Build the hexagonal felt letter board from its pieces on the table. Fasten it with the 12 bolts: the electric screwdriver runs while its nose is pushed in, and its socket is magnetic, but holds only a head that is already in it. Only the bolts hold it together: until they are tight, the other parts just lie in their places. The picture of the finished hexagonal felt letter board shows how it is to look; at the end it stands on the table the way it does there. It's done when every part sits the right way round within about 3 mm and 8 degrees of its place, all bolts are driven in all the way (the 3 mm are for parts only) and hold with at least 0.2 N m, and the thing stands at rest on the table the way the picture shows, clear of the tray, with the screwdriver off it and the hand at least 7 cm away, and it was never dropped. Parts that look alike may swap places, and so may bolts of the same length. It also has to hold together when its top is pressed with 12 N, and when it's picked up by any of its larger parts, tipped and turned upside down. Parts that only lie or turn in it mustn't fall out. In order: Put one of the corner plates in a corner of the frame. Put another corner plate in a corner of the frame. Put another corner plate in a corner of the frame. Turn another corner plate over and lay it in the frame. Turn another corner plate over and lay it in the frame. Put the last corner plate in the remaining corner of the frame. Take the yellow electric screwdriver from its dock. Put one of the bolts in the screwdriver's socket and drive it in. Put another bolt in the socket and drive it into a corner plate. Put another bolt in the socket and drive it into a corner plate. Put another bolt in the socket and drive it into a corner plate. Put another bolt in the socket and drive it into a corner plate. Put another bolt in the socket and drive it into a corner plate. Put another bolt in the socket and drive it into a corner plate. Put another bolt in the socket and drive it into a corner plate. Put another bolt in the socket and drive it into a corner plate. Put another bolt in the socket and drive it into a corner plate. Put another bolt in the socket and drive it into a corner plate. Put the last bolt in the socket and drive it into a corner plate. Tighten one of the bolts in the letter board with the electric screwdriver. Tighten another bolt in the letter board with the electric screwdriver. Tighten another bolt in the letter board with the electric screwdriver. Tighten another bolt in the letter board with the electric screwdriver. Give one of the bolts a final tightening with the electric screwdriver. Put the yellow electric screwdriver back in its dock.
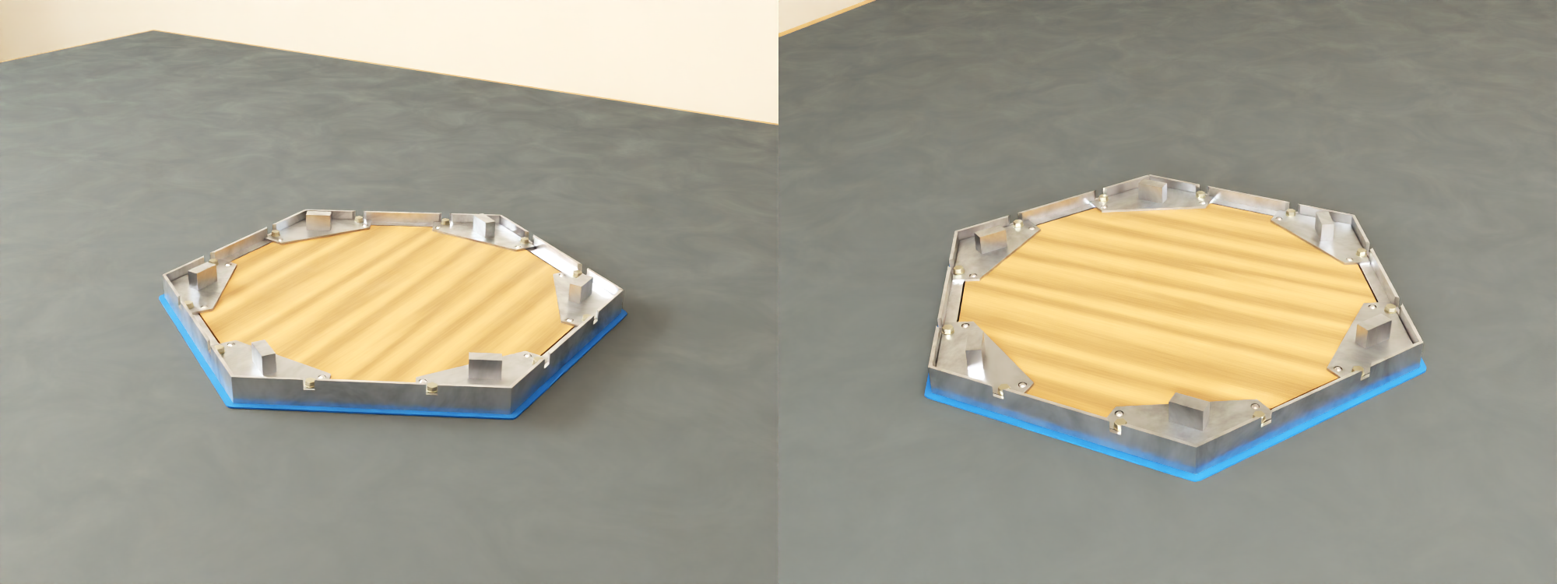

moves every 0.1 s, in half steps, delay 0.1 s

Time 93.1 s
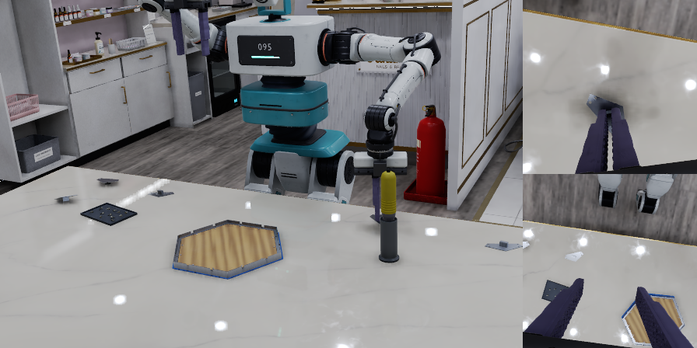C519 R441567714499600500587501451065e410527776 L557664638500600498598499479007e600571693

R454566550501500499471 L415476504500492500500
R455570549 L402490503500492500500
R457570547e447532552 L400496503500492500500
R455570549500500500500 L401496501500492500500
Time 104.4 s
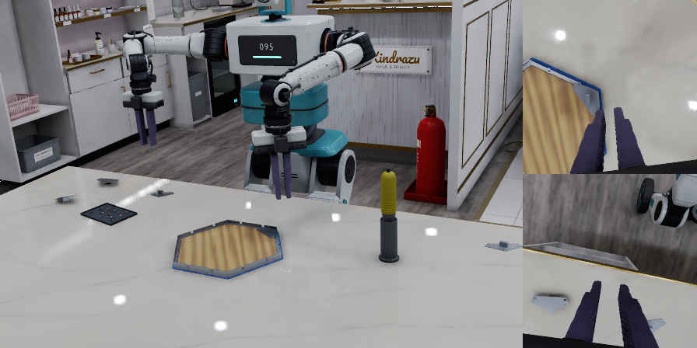C519 R393644761499600500591501458025e379572839 L499646637501600498599499511014e555566684

R510500468500492500500 L544500500500492500500 B500500550
R511500470500492500500 L541500502500492500500 B500500557
R513500474500492500500 L540502504500494500500 B500500563
R513498477499494501500 L536500506500494500500 B500500568
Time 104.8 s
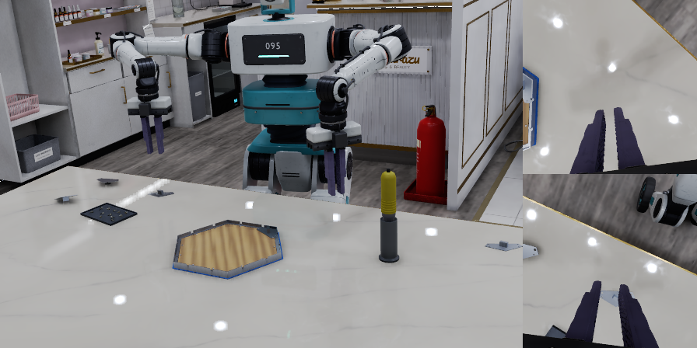C519 R403644736499600501598501479025e374568810 L534646638502600498595499532014e580564693

R515500481499496501500 L530500506501494501500 B500500573
R512500484500496500500 L526500507501496501500 B500500577
R511500485499496499500 L522500509500496500500 B500500579
R508500491499496499500 L516500506 B500500580
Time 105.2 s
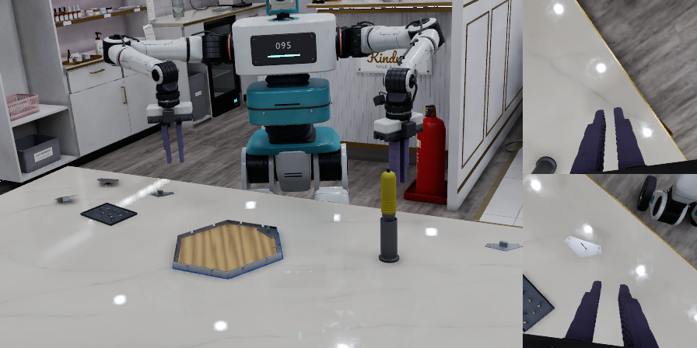C519 R424644710499600500600501505025e376567774 L576646649501600499583500556014e608564713

R506500497 L509498505 B500500580
R503500497 B500500580
L500500500 B500500578
R497498503 L497500497 B500500575
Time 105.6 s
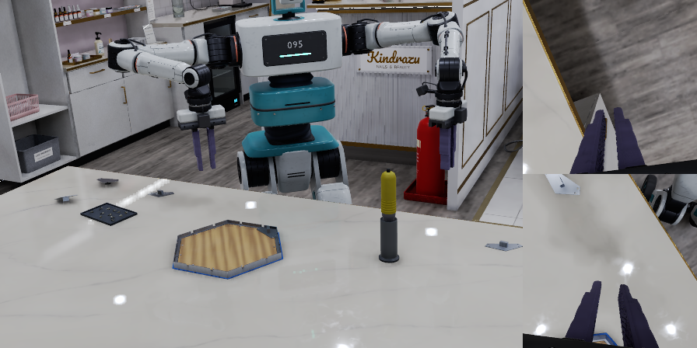C519 R450644690500600500595500531025e388566740 L612646671502600499566500575014e628564741

R492500506500502500500 L491500492 B500500571
R487500505500504500500 L487500488501502499500 B500500566
R483500506500504500500 L484500485501504499500 B500500560
R480500507500504500500 L481500480500506500500 B500500553
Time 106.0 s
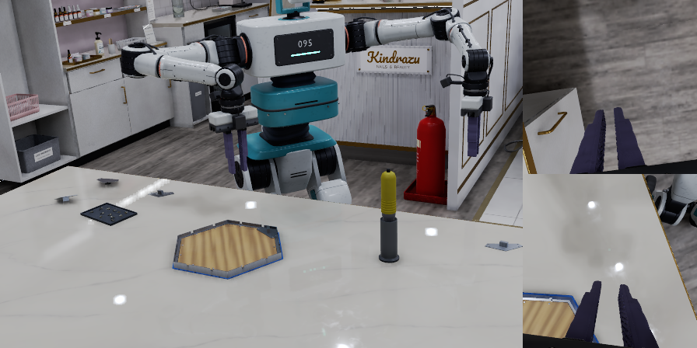C519 R472644680499600500587500549025e402567715 L635646693502600500549499587014e637564765

R476500508500506500500 L479500475500506500500e480498474 B500500546
R473500508500506500500e478510524 L478500471500506500500 B500500538
R472500507499506499500 L477498468500506500500 B500500529
R471498508499508499500 L477498466500508500500 B500500520
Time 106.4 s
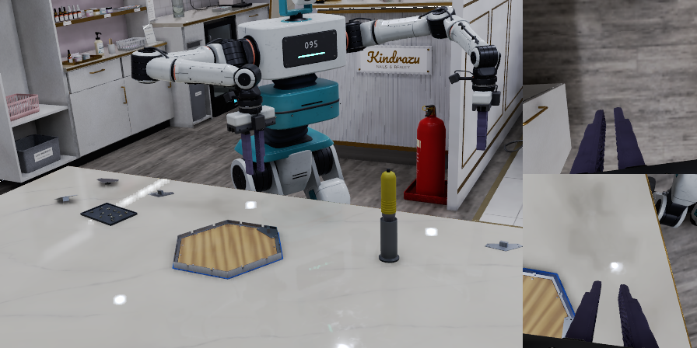C519 R483644677500600500582500557025e411569704 L644646704502600500541499591014e637564778

R466502510500508500500 L474502463500508500500 B500500511
R466502507501508501500 L473500462500508500500 B503500503
R471500506501508501500 L476500467500508500500 B512500500
R480500504 L483502477 B525500500
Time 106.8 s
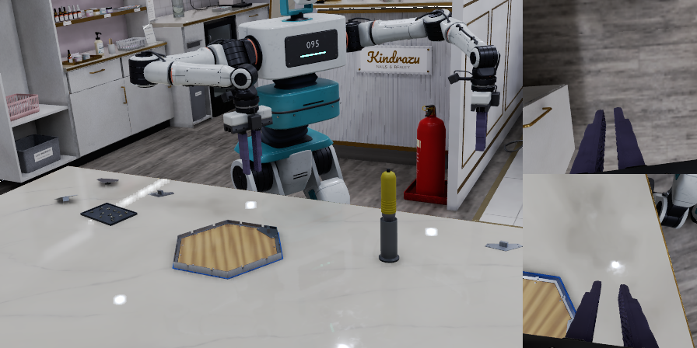C519 R479644677500600500584500554025e409572706 L642646699502600500545499589014e634566775

R492502500500502500500 L494504486500502500500 B538500500
B549500500
R500500500 L498502496 B556500500
R500500500 L500502497 B560500501
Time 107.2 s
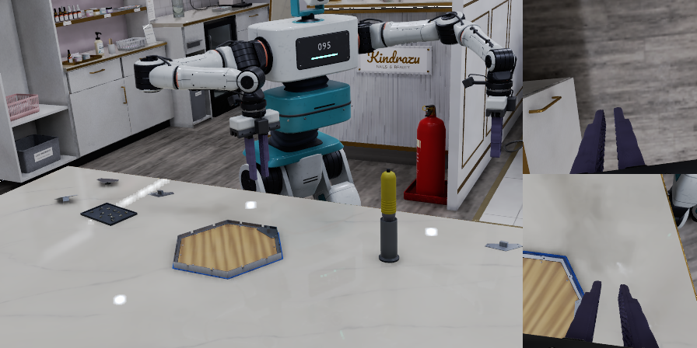C519 R487644663500600499585500552025e415574696 L649646682502600500546499589014e639566759

B561500501
B558500500
B551500500
L499498501 B541500500
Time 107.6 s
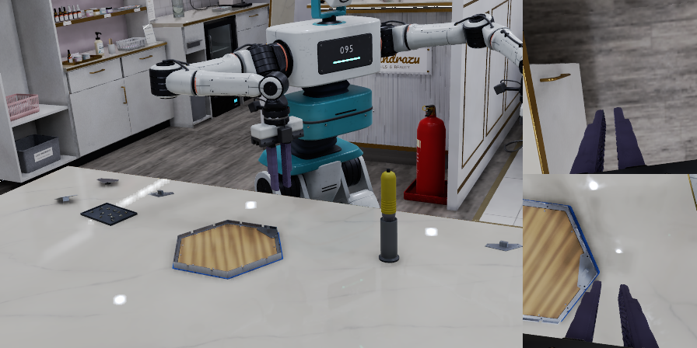C519 R501644640500600500585500552025e429574673 L663647659502600500546499589014e653566737

B530500500
B517500500
B505500498
R493498505499502501500 L496498496500502500500 B500500492
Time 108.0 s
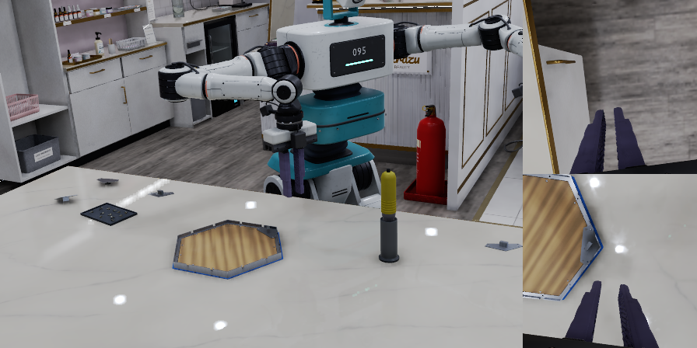C519 R507644630500600500585500552025e436574661 L669647649502600500546499589014e660566725

R483500506500504500500 L487498485500504500500 B502500482
R475502507500506500500 L476500470501506499500 B506500471
R468502508500508500500 L470502462501508499500e469500466 B509500462
R465500514500508500500e478514539 L466500463500510500500 B511500453
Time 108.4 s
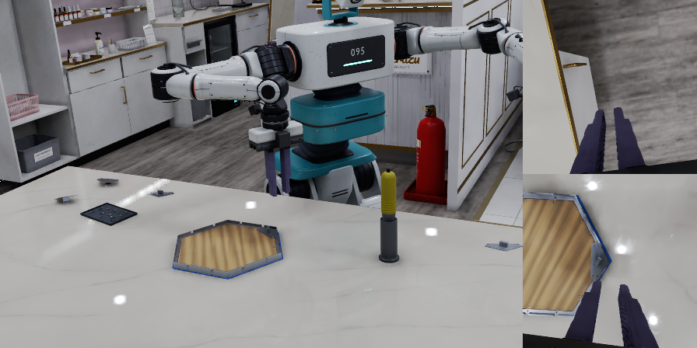C519 R495644634499600500590501544025e430575669 L659646636502600500555499584014e656567714

R468500517500508500500 L467500467499508499500 B512499445
R472502515500508500500 L466502472499508499500 B513499438
R474500514500508500500 L469498474499506499500 B514499433
R478500515500506500500 L474500481500506500500 B515499428
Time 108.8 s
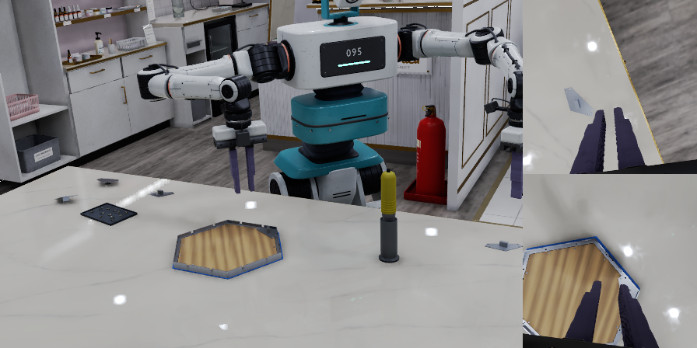C519 R471644643500600500598501521025e417579692 L631646607502600499573499568014e643569686

R485500513500504500500 L477500484500506500500 B516499424
R488500513501504501500 L478500488 B517499421
R491500510501504501500 L486500492499502499500 B517499421
R495500506 L493500496 B516499422
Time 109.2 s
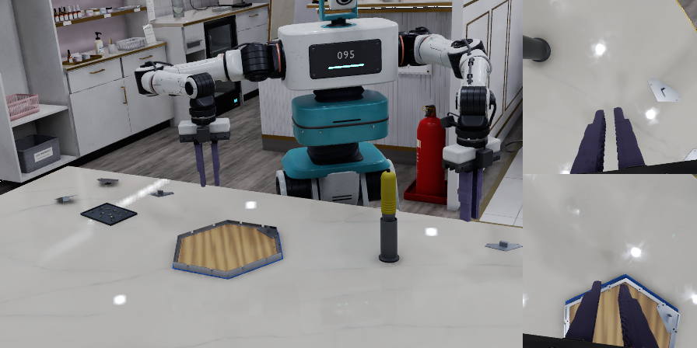C519 R448644659499600500600501494025e410582722 L592646582502600499588499547014e620571656

R499500501 B515499423
R501500499 L503500500 B515499426
R504500493500498500500 L510500501 B515499431
R507500487500496500500 L518500501500496500500 B514499437
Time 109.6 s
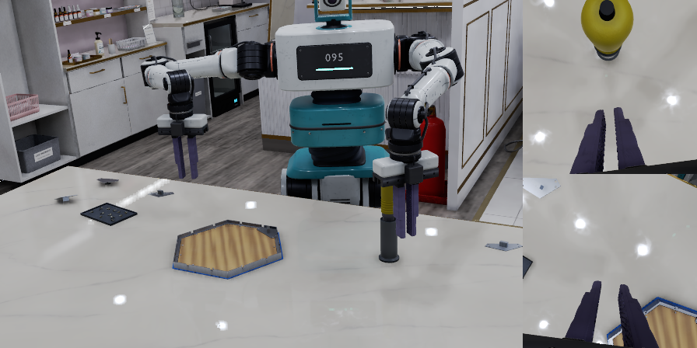C519 R432644677499600500596501471025e410582748 L555646569502600499597499525014e598571634

R508500483500496500500 L526500502e528486499 B512499443
R508500480500494500500 L531500501499494501500 B510499451
R509500476500494500500 L535498500499494501500 B508500460
R511500470500494500500 L541500500501492501500 B506500469
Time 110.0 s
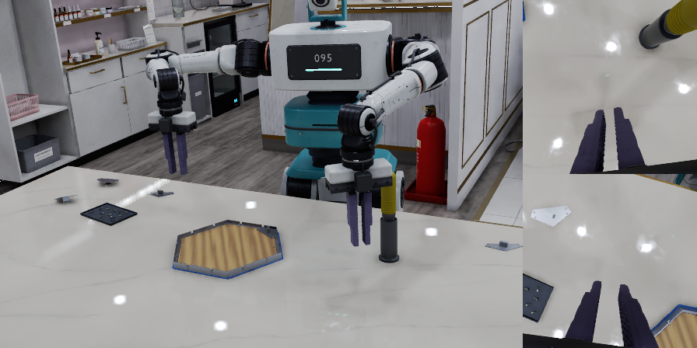C519 R425644688500600500591500459025e411579762 L532646564501600498599499512014e585569620

R511500467501492501500 L545500498501492501500 B504500478
R511500467500490500500 L548500498500492500500 B502500489
R511498467500492500500 L548498498500492500500
R510498468500492500500 L545498498500492500500
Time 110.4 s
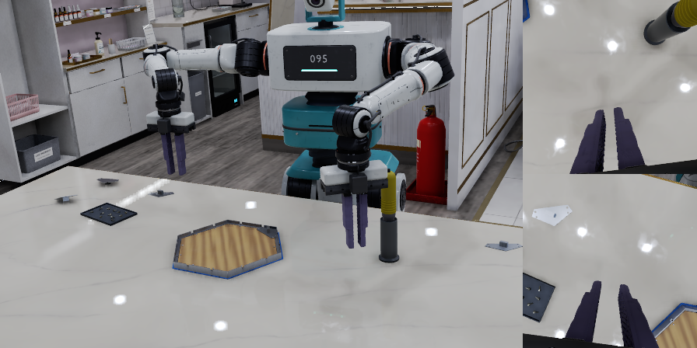C519 R425644686499600500592501460025e410575761 L532646563501600498599499512014e586567614

R508500477 L531500499500494500500
R504500490 L513502501
L504500501
Le496494502
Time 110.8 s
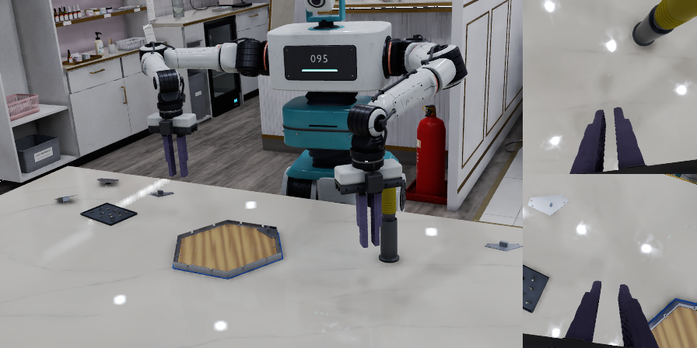C519 R426644682499600501593501462025e408572755 L538646562501600498599499516014e594567614

hold
R499500499
R500500497500498500500 L501498501
hold
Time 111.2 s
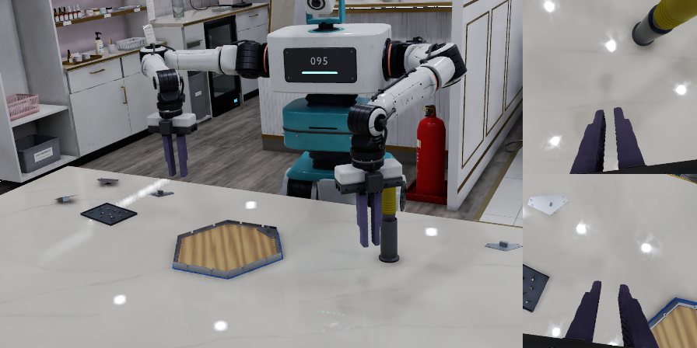C519 R426644681499600500593501462025e408574756 L538646562501600498599499516014e593566614

R500500500500502500500 L499500499
R499498501
hold
hold
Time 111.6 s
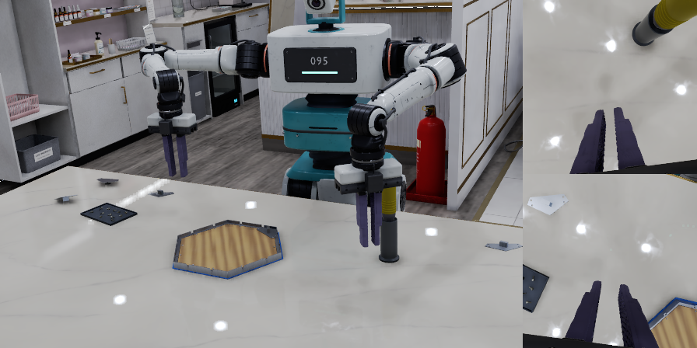C519 R426644681499600500592501462025e408574755 L538646562501600498599499516014e593566614

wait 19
L504500498500500500512
L513500495500502500500
L528498490500506500500
L545496484500508500500
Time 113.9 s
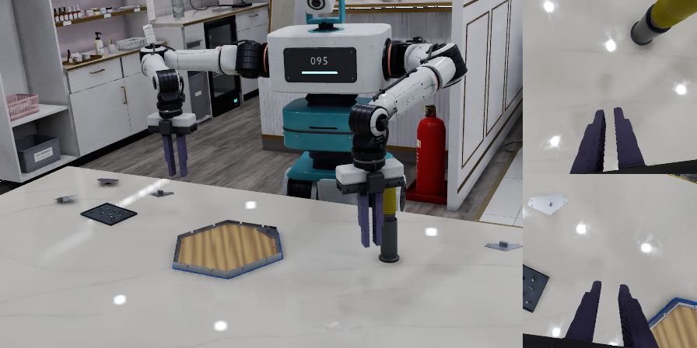C519 R426644681499600500593501462025e408574756 L539646562501600498599499515022e594566614

L566494479500512500500
L583496478500516500500
L590500485500518500500e560496506
L589506495500520500500
